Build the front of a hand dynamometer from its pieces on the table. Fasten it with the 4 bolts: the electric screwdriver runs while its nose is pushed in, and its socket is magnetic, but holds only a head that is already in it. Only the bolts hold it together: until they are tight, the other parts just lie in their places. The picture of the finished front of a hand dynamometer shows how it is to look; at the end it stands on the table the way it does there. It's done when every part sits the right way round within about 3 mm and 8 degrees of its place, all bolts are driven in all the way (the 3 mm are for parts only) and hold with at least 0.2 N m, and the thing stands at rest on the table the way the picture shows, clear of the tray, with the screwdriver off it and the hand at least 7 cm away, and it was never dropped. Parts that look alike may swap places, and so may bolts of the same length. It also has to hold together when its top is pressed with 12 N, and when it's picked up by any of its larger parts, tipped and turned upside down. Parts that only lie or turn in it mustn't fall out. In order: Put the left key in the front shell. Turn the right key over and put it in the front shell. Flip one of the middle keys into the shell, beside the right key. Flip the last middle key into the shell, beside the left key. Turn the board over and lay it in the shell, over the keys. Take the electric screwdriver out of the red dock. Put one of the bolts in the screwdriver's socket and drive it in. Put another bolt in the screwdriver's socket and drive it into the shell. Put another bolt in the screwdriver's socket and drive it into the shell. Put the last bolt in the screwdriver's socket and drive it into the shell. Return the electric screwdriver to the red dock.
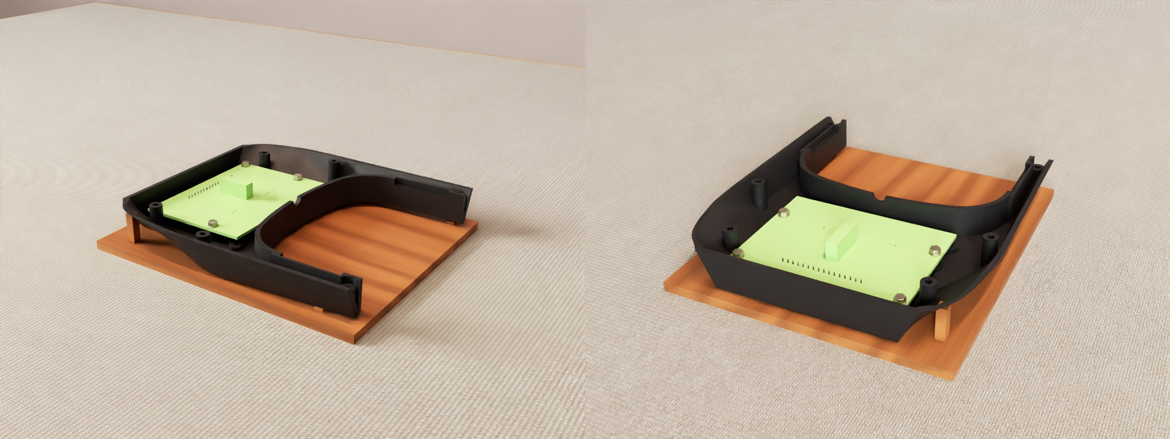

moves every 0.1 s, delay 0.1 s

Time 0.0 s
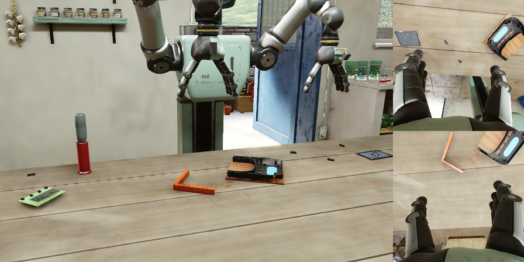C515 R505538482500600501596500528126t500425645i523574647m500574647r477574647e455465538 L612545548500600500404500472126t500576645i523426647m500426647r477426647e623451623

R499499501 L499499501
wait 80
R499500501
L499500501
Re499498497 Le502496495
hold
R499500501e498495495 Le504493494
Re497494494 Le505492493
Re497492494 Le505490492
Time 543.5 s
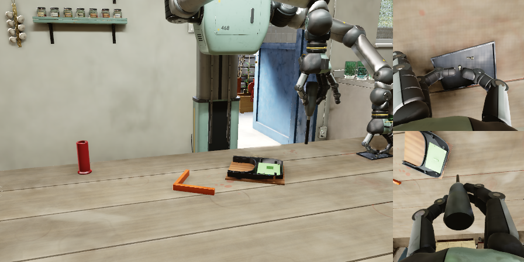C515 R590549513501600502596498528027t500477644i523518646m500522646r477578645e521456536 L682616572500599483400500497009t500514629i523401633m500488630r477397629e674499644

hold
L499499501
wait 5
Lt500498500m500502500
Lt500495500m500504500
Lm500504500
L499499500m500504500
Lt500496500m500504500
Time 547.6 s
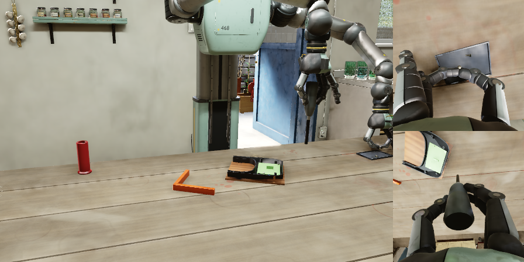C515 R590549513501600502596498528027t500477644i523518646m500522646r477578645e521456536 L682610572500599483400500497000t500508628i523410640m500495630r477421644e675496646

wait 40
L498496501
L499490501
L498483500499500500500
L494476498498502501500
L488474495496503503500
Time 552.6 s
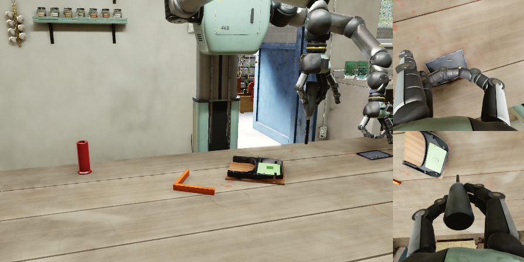C515 R590549513501600502596498528027t500477644i523518646m500522646r477578645e521456536 L671598566489594469401491508000t500508628i523411640m500495630r477423645e676489652

L464496484484508508500
L464496484484508508500
L464496484484508507500
L465497484484508507500
L464498484484507507500
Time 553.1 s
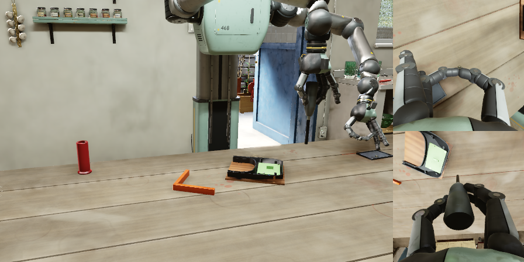C515 R590549513501600502596498528027t500477644i523518646m500522646r477578645e521456536 L651596556470579447405481527000t500508628i523411640m500495630r477423645e676491654

L464497484484507507500
L464497484484506506500
L464497484483506506500
L464498484483506506500
L465498484483505506500t500495497
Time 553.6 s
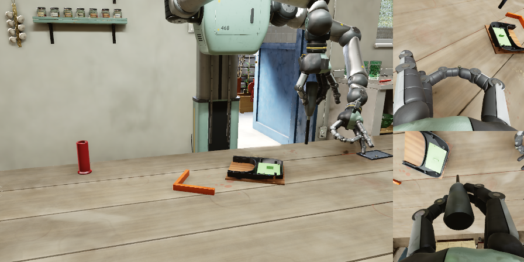C515 R590549513501600502596498528027t500477644i523518646m500522646r477578645e521456536 L632594546453557432412481544000t500508628i523411640m500495630r477423645e673501653

L464498484483505506500
L465498483482504505500e485532487
L464498483482504505500
L464497483482504505500
L465498483483503505500
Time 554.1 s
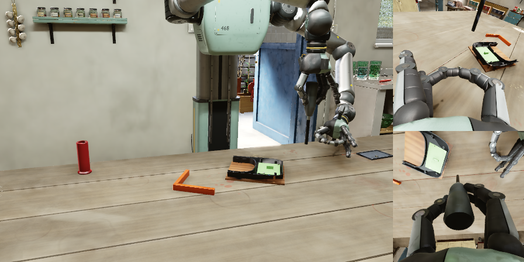C515 R590549513501600502596498528027t500477644i523518646m500522646r477578645e521456536 L615593537443531424418488556000t500508628i523411640m500495630r477423645e665518647

L466498482485502505500
L467498480487502504500
L471498480490501503500
L475498479494500502500
L479499480
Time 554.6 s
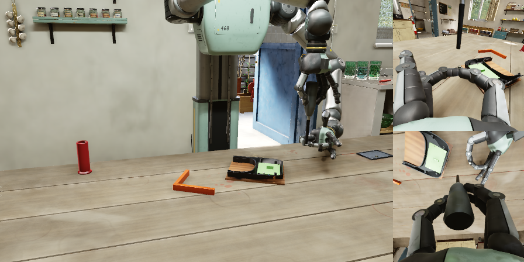C515 R590549513501600502596498528027t500477644i523518646m500522646r477578645e521456536 L596592526437502422422499563000t500508628i523411640m500495630r477423645e652534639

L483499482t500496498m500507496r500499500
L488499487500500499500t500498499i500498499m500504498r500495498
L492499492i500496497r500492496
Li500495496r500491496
Lr500492496
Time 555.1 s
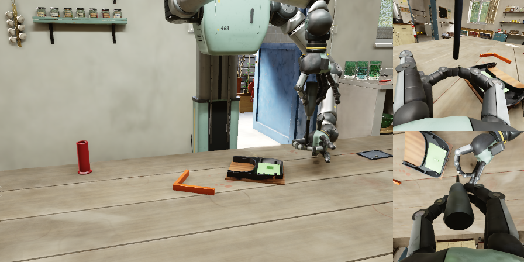C515 R590549512501600502596498528027t500477644i523518646m500522646r477578645e521456536 L588592517437500422422500563000t500508628i523410639m500495630r477419643e647538632

Li500495496r500495497
Lr500497498
hold
Lm500504497
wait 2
Li500496497m500505497r500501500
Lt500497498i500497498m500506496r500502501
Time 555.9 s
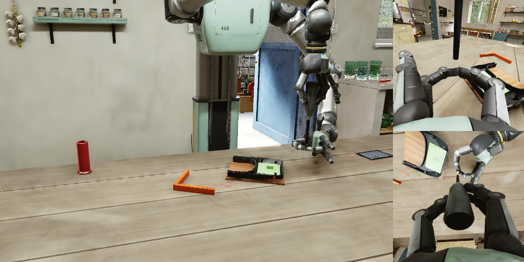C515 R590549513501600502596498528027t500477644i523518646m500522646r477578645e521456536 L588592517437500422422500563000t500508628i523409638m500495630r477410639e647538632

Lt500496498i500498499m500507496r500504502
Lm500508495r500505503
Lt500495497i500501501r500506503
Li500502502m500509494r500506503
Li500503502r500506503
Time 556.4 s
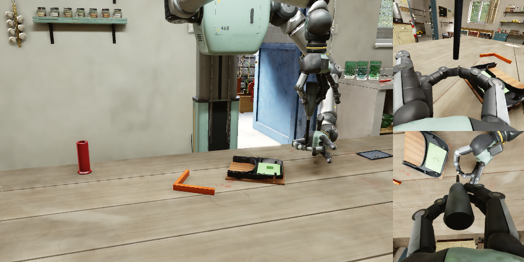C515 R590549513501600502596498528027t500477644i523518646m500522646r477578645e521456536 L588592517437500422422500563000t500508628i523407637m500495630r477416642e647538632

Li500503502
Li500503502r500504502
Li500503502
hold
hold
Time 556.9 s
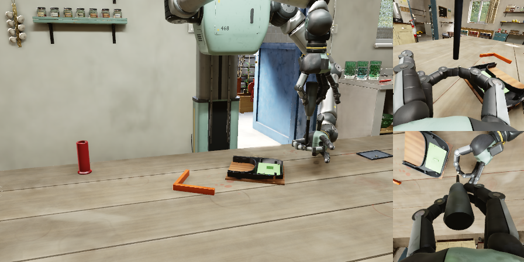C515 R590549513501600502596498528027t500477644i523518646m500522646r477578645e521456536 L588592517437500422422500563000t500508628i523412641m500495630r477422645e647538632

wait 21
Ri500477490
hold
hold
hold
hold
hold
hold
hold
hold
hold
hold
hold
hold
hold
R498499503
R498500505
R498501506
R498502506
R498502505
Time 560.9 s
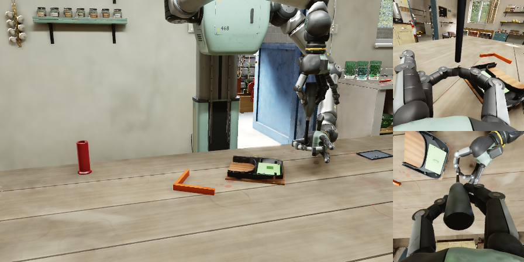C515 R589550514501600502596498528027t500477644i523518646m500522646r477578645e521456536 L588592517437500422422500563000t500508628i523413641m500495630r477422645e647538632

R498501503 L499498501
R498501502 Le500498495
R498501502
R498500501 L499499500
R497500501
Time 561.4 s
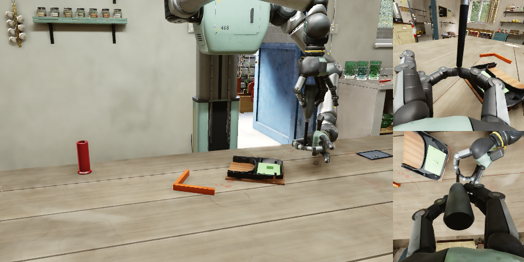C515 R589552515501600502596498528027t500477644i523518646m500522646r477578645e520457535 L588592517437501422422500563000t500508628i523413641m500495630r477422645e647537631

hold
R498500501 Lm500508495
Lt500498499i500498499m500504497r500497499
Li500496497r500493497
Li500495496r500491496
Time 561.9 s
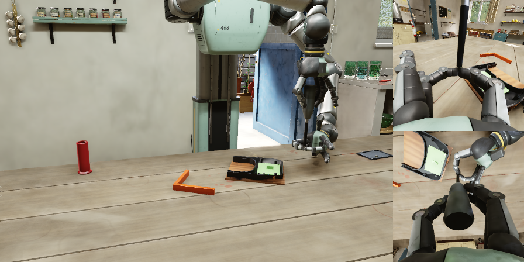C515 R589552515501600502596498528027t500477644i523518646m500522646r477578645e520458535 L588592517437500422422500563000t500508628i523412641m500495630r477421645e647538631

Li500495496m500505497r500492496
Li500498499r500494496
Li500501501
Li500502501
Li500498498r500498499
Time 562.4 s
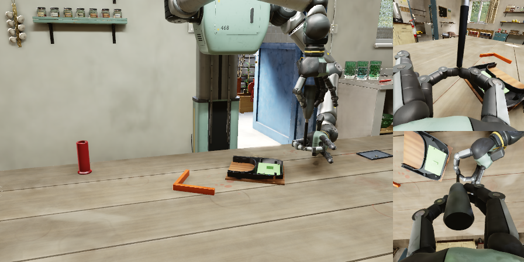C515 R589552515501600502596498528027t500477644i523518646m500522646r477578645e520457535 L588592517437500422422500563000t500508628i523407637m500495630r477411639e647538631

Li500498498
R499498501 Li500501500
R499497501500502500500 Li500502501
R499498501500506500500
R498499501500510500500
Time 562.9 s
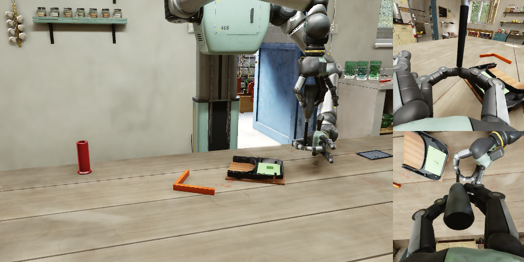C515 R589552515501600502597498526027t500477644i523518646m500522646r477578645e520457535 L588591517437500422422500563000t500508629i523409638m500495630r477409638e647538631

R497498502500512500500e500501500
R496498502500512499500 Li500501501m500506496r500501500
R496498502500512499500 Lt500497498i500503502r500502501
R496498501500511500500e500497501 Lt500496498i500504503m500507495r500503502
R496498500500511500500 Li500505503m500508495r500505503
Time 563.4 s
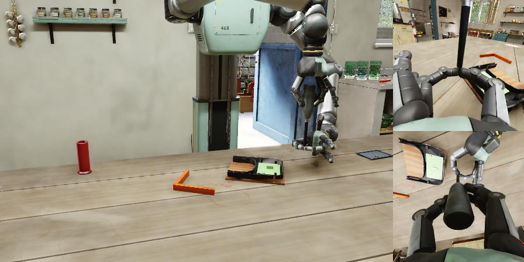C515 R588552515502600501600498504027t500477644i523518646m500522646r477578645e518458534 L588591517437500422422500563000t500508629i523411639m500495630r477411639e647538631

R497498499500511500500e501498501 Lt500495497i500506503m500509494r500506503
R498498499500512500500 Li500505503r500505503
R499498500500512500500 Li500506503m500510493r500506503
R500499502500512500500 Li500505503r500505503
R499498503500511500500
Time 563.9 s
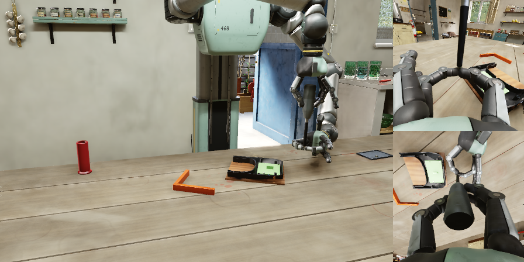C515 R588552515502600501598498482027t500477644i523518646m500522646r477578645e518458534 L588592517437500422422500563000t500508629i523418643m500495630r477418643e647538631

R498498504500511500500e501497501 Li500503501r500503501
R496498503500511500500e500494501
R496498502500511499500
R497498501500503500500
R499499500500485500500
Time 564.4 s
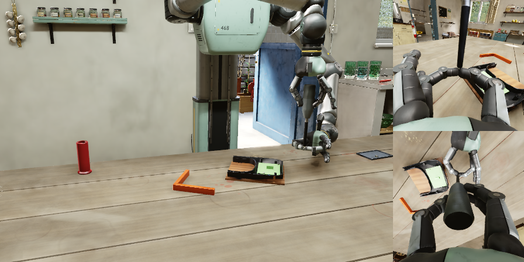C515 R588552516502600500593498464027t500477644i523518646m500522646r477578645e517457534 L588591517437500422422500563000t500508628i523422645m500495630r477422645e647538631

R502498500500471500500
R502498500500466500500
R501498500500466500500
R501498501500466500500 Lt500497499i500498499m500506496r500498499
R501498501500466500500 Lt500497498i500496498r500496498
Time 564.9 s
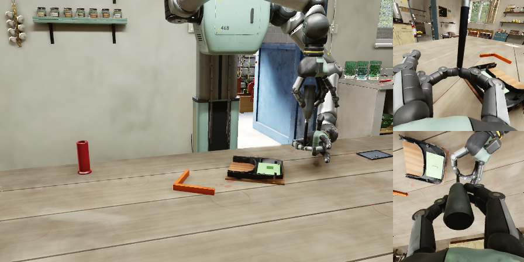C515 R589552515501600502599498516027t500477644i523518646m500522646r477578645e520454536 L588592517437500422422500563000t500508629i523422645m500495630r477422645e647538631

R502498502500466500500 Lt500496498i500496498m500507495
R502498503500466500500 Lm500508494
R501498503500466500500 Lt500495497i500499500m500509494r500499500
R501498503500466500500 Li500501501m500510493r500501501
R501498503500466500500e506498505 Li500503502r500503502
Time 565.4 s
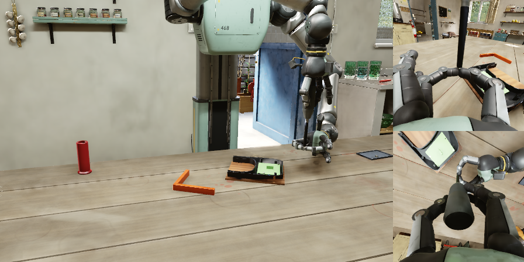C515 R591552516500600502569498572027t500477644i523518646m500522646r477578645e524451539 L588592517437500422422500563000t500508629i523418643m500495630r477418643e647538631

R500498503500473500500
R499500502500486500500 Lm500509494
R498500502 Lt500498499i500498499m500505497r500498499
Li500494497r500494497
Li500492495r500492495
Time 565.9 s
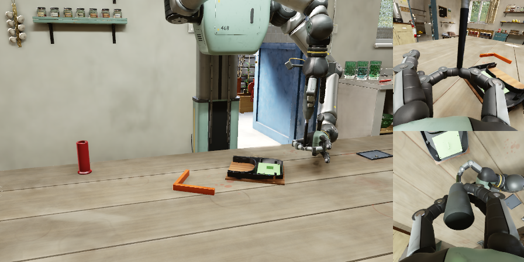C515 R591553517499600502544498590027t500477644i523518646m500522646r477578645e525450540 L588592517437500422422500563000t500508629i523421645m500495630r477421645e647538631

Li500492496r500492496
Li500494497r500494496
Li500496498
hold
Li500498498r500498499
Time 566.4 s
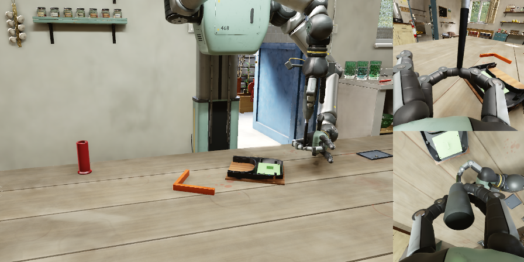C515 R591553517499600502544498590027t500477644i523518646m500522646r477578645e525450540 L588592517437500422422500563000t500508629i523410639m500495630r477411639e647538631

Li500499499r500499500
Li500501501r500502501
Li500504503r500505503
Lt500499499i500504502m500504497r500504502
R498499501500499500500 Li500500499m500503498r500501500
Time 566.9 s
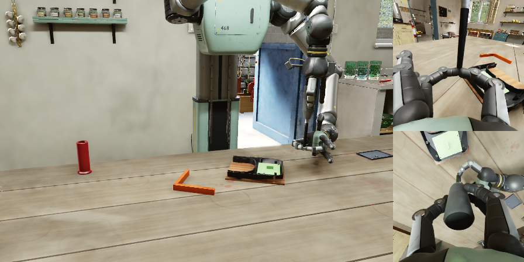C515 R591553517499600502544498590027t500477644i523518646m500522646r477578645e525450540 L588592517437500422422500563000t500508629i523411640m500495630r477413640e647538631

Lt500499500i500498498r500498499
Lt500499500i500496498m500502498r500496498
Li500496498r500495497
Li500496498r500495497
Li500497498r500496497
R499497501 Li500497498m500502499r500496497
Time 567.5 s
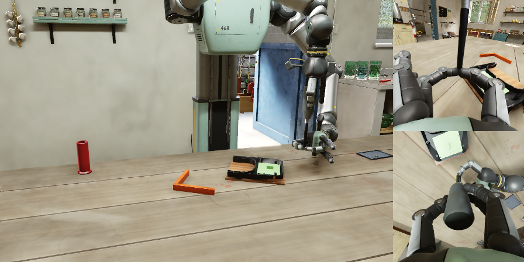C515 R591553517499600502543498590027t500477644i523518646m500522646r477578645e525450540 L588592517437500422422500563000t500509629i523408638m500495630r477409638e647538631

R499495501 Li500498498
R498493501 Li500498498
R498491501 Lr500498499
R498489501 Li500498499
R498489501 Lm500501499
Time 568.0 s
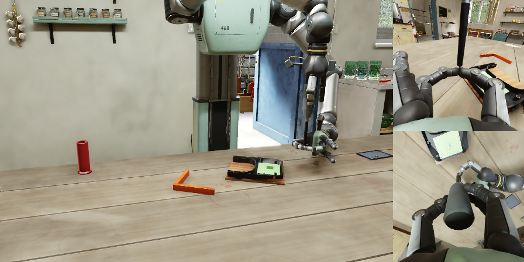C515 R591551517499600502543498590027t500477644i523518646m500522646r477578645e525448540 L588591517437500422422500563000t500509629i523405635m500495630r477404635e647538631

R498492501
Li500498499
Li500498498r500500499
R499498501 Lm500501500
Lr500499499
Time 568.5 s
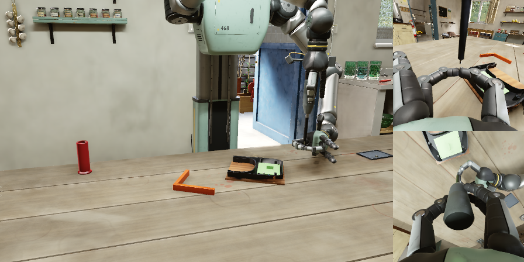C515 R591548517499600502543498590027t500477644i523518646m500522646r477578645e524447541 L588592517437500422422500563000t500508629i523403634m500495630r477404634e647538631

hold
hold
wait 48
Li500497498
R497499500500501500500 L501499504t500501500m500499500
R495501499500502500500 L505499508t500504500i500496497m500495500r500497498
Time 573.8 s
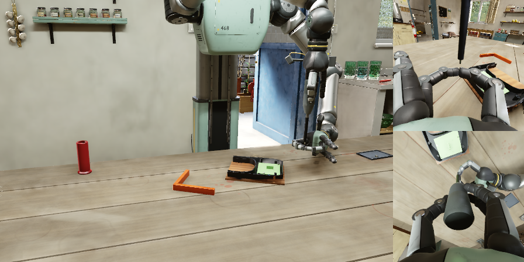C515 R591548517499600502543498590027t500477644i523518646m500522646r477578645e525447541 L588592517437500422422500563000t500508629i523404635m500495630r477403633e647538631

R491504498500505500500 L509499513t500508500i500495496m500491500r500495496
R487506497500507499500 L512499517500501499500i500495496m500491500
R483509496500509499500 L510500516500503497500
R481511495500511500500 L506500512501505494500t500503500
R480512494500511500500 L498500504501508492500r500498498
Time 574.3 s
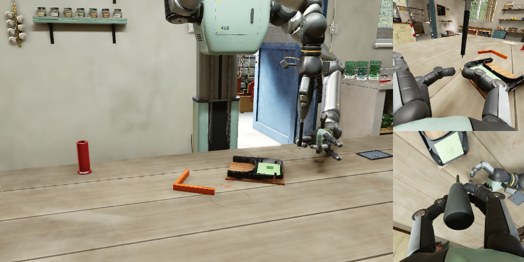C515 R586552515500600502552498585027t500477644i523518646m500522646r477578645e520449537 L593592523436502423423501564011t500515629i523398630m500487630r477399631e651535636

R480513493500511500500 L494501499502510489500
R480512493500511500500 L491502495502512488500
R480512494500511500500 L490502495502513488500
R480512494500511500500 L489502495502513488500
R480512494500511500500 L490502495502513488500
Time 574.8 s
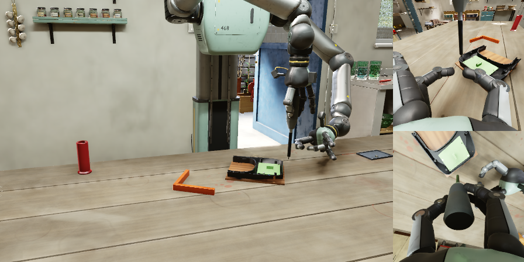C515 R575560510501600502570498571027t500477644i523518646m500522646r477578645e511454532 L590594523424519438440513579013t500516629i523399630m500485630r477399631e657527628

R482512494500510500500 L489502494502513488500
R485511495500509500500 L489502494502513489500i500498498
R488510498500506500500 L488502494501511491500
R493508499500503500500 L486503494501508494500
R496507500 L484505494501505496500
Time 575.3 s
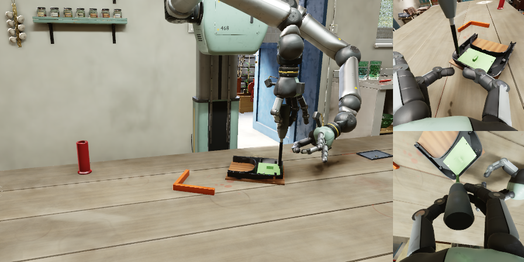C515 R568567507501600502580498559027t500477644i523518646m500522646r477578645e504459528 L584596520417535457461520590013t500516629i523399631m500485630r477399631e657521614

R498506501 L484506493
R499505502 L486504494
R499503501 L490503497e493502491
L494501499
hold
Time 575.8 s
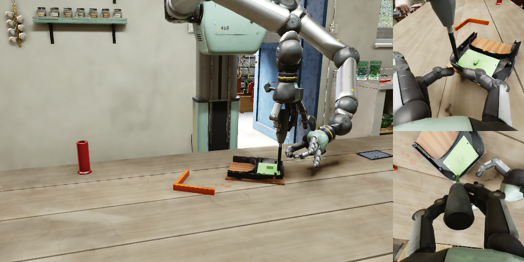C515 R567571507501600502581498559027t500477644i523518646m500522646r477578645e505462528 L578599517417538459465520591013t500516629i523399631m500485630r477399631e653522607

hold
L499499501
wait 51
R499499501
R499500500
R498501500
hold
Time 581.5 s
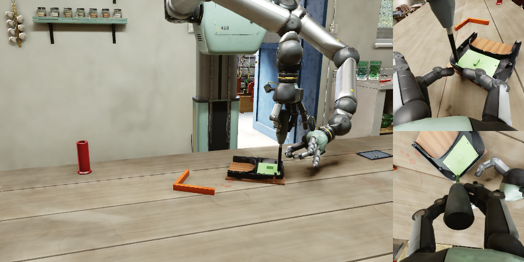C515 R568571507501600502581498559027t500477644i523518646m500522646r477578645e505462528 L577599516417538459465520591013t500516629i523399631m500485630r477399631e653522607

R498500501
R499500501
R499500501
hold
hold
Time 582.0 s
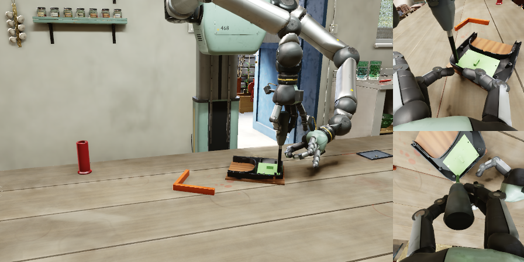C515 R567572507501600502581498559027t500477644i523518646m500522646r477578645e505463528 L577599516417538459465520591013t500516629i523399631m500485630r477399631e653522607

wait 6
R498499501
hold
R498500501
hold
R499499501
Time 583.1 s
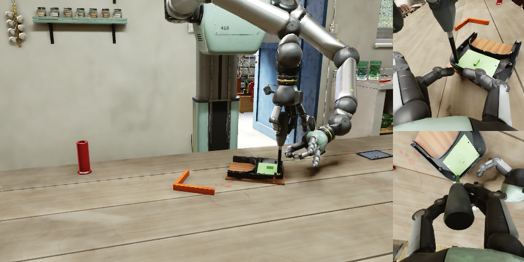C515 R567573507501600502581498559027t500477644i523518646m500522646r477578645e505463528 L577599516417538459465520591013t500516629i523399631m500485630r477399631e653522607

hold
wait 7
R499501501500501500500
R499503501
R498504501
R498504501
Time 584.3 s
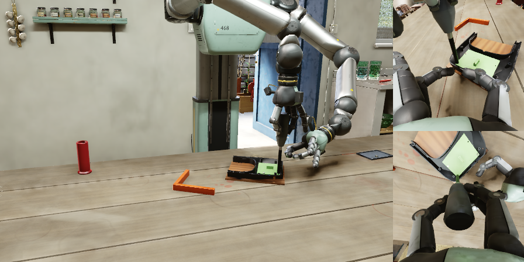C515 R568573507501600502581498558027t500477644i523518646m500522646r477578645e505464528 L577599516417538459465520591013t500516629i523399631m500485630r477399631e653522607

hold
R498503502
hold
R498504501
hold
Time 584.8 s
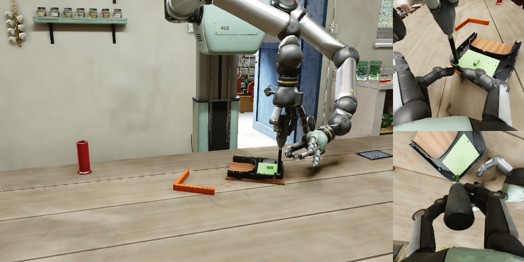C515 R568574507501600502581498558027t500477644i523518646m500522646r477578645e506464528 L577599516417538459465520591013t500516629i523399631m500485630r477399631e653522607

hold
R498503502500501500500
hold
hold
R497504502
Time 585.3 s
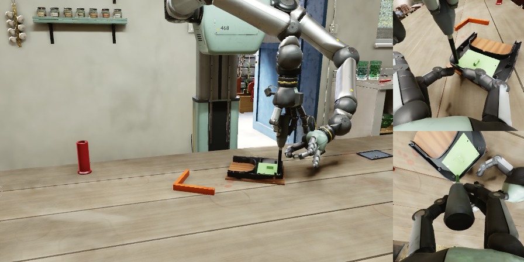C515 R568574507501600502582498558027t500477644i523518646m500522646r477578645e506464528 L577599516417538459465520591013t500516629i523399631m500485630r477399631e653522607

hold
hold
hold
hold
R498504501
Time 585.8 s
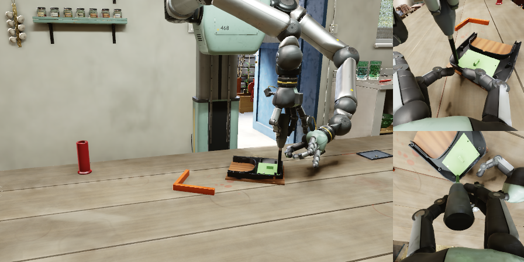C515 R568574507501600502582498558027t500477644i523518646m500522646r477578645e505465528 L577599516417538459465520591013t500516629i523399631m500485630r477399631e653522607

hold
hold
R498504502500501500500
hold
hold
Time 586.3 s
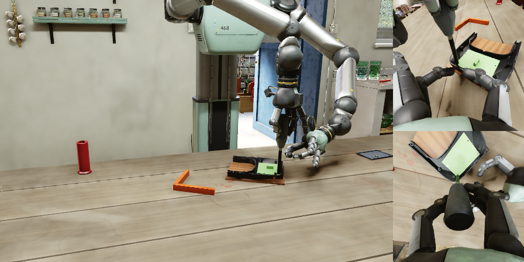C515 R568575507501600502582498557027t500477644i523518646m500522646r477578645e506465528 L577599516417538459465520591013t500516629i523399631m500485630r477399631e653522607

hold
hold
R498504502
hold
hold
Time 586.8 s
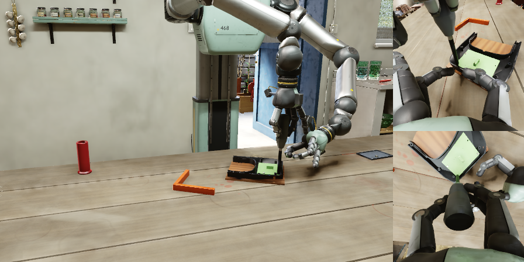C515 R568575507501600502582498557027t500477644i523518646m500522646r477578645e506465528 L577599516417538459465520591013t500516629i523399631m500485630r477399631e653522607

R497504502
hold
hold
R498504502500501500500
hold
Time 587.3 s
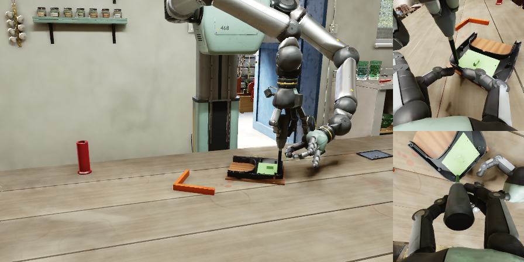C515 R568575507501600502582498557027t500477644i523518646m500522646r477578645e505465528 L577599516417538459465520591013t500516629i523399631m500485630r477399631e653522607

hold
R499498501
hold
hold
R498502501
